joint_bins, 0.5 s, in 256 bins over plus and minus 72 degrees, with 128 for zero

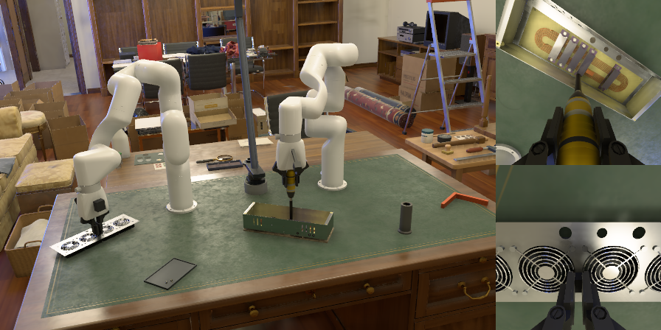R joints -91 0 29 151 0 29 83, 231 -651 52, 0 0 -100, -58 81 0, 7. L joints 29 -10 15 136 3 53 38, 349 46 184, 2 -1 -100, -7 -100 1, 32. Camera 1867 -446 856, -91 20 -36, 23 97 -5

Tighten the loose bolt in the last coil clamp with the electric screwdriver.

128 128 128 128 128 128 128 0 128 129 128 127 128 128 128 0
